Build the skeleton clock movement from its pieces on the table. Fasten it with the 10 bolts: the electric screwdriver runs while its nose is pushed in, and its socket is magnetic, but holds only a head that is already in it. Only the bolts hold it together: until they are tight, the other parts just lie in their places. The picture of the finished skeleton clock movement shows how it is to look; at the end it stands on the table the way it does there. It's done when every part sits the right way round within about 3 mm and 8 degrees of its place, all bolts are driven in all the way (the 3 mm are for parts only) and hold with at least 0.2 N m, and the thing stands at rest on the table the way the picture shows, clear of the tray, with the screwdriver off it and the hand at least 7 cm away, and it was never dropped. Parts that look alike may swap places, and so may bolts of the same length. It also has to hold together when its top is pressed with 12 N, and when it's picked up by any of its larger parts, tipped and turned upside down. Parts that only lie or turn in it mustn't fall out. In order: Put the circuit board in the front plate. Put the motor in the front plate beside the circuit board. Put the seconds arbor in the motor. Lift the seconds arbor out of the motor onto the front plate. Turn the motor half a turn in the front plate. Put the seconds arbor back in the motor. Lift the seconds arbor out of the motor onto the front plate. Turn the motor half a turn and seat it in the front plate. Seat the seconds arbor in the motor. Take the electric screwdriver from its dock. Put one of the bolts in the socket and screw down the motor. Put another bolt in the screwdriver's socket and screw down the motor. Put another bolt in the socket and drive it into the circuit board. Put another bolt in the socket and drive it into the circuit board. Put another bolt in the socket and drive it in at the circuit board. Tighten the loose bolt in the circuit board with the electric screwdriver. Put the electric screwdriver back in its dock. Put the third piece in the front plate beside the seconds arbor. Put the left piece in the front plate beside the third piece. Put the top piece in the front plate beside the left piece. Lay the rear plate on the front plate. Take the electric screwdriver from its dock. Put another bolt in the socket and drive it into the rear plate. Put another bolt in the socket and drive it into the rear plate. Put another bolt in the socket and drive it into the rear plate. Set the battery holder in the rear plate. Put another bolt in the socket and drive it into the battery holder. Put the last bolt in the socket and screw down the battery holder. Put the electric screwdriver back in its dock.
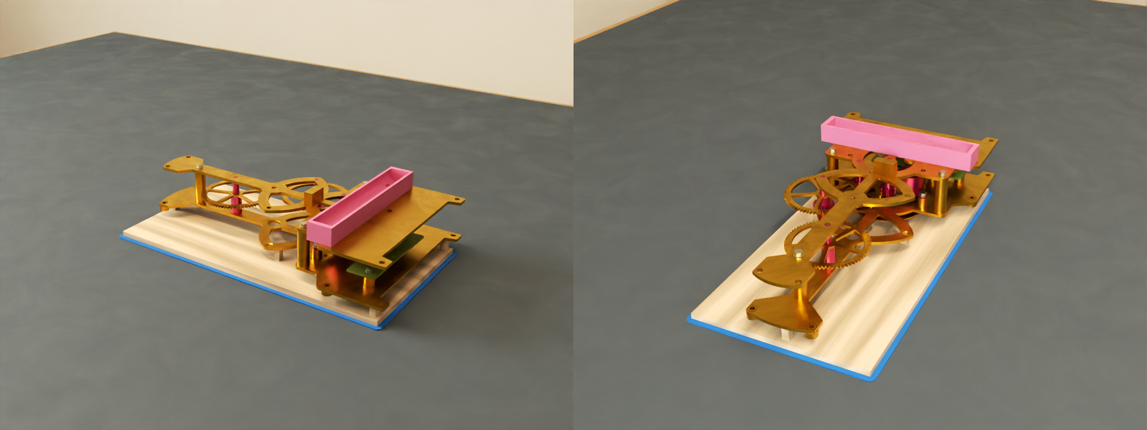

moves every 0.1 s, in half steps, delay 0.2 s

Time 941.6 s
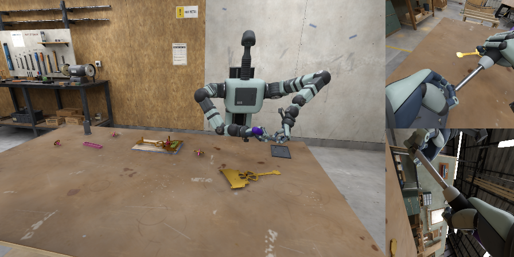C519 R591600483538542418567426493000t529554586i516531557m505530557r492528552e513557553 L611613512422563501470461587000t515467590i516457592m506462552r491464547e690534566

R503498506
R502498507i501507491
hold
R499500507
hold
R499502504
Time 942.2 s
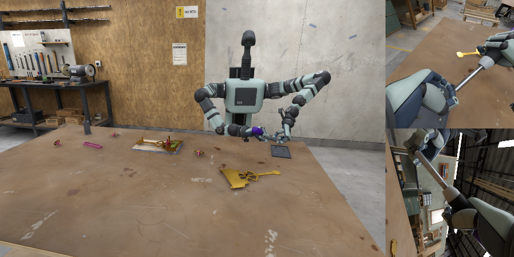C519 R591600484538542418567426494000t529554586i517531557m505530557r493528552e513557553 L611613512422563501470461587000t515467590i516457592m506462552r491464547e690534566

R500502503
R501502501
R504500501
Rr499510493
R504498504
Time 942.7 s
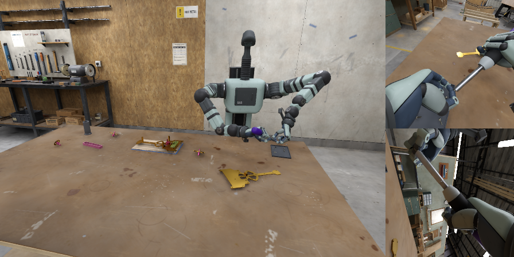C519 R591601483539542418566425493000t529554586i517531557m505530557r493528552e513558553 L611613512422563501470461587000t515467590i516457592m506462552r491464547e690534566

R503496506
R503494506
R500494506m499508492
R499496507i502507490
Rr498510492
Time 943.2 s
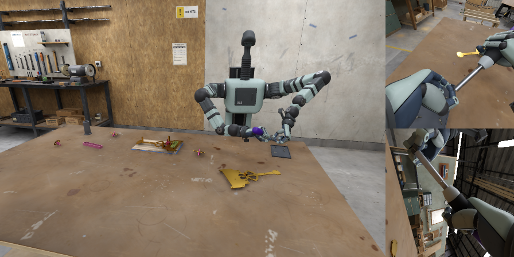C519 R592600483539542418567426494000t529554586i517531557m505530557r492528553e513557553 L611613512422563501470461587000t515467590i516457592m506462552r491464547e690534566

R499498507
R497500506
Rm501508492
R499502504r499510492
R500502503i501507491
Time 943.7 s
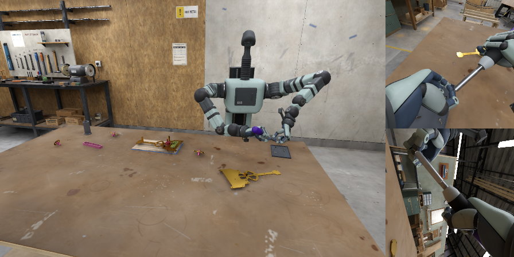C519 R591600484538542418566426493000t529554586i517531557m504530557r492528552e513557553 L611613512422563501470461587000t515467590i516457592m506462552r491464547e690534566

hold
R501498501
R501498504
Ri500507490
Rr500510493
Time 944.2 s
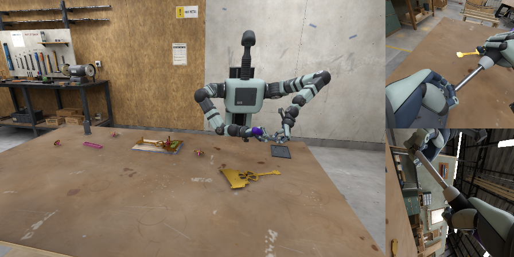C519 R591601483539542418566425493000t529554586i517531557m505530557r492527552e513557553 L611613512422563501470461587000t515467590i516457592m506462552r491464547e690534566

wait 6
Rr499510492
hold
hold
Ri501507491
R501500504503500503500 Lt502489494
R499502504511506508500
R493506507520514514500
R492506509524516518500
R493506510526516519500
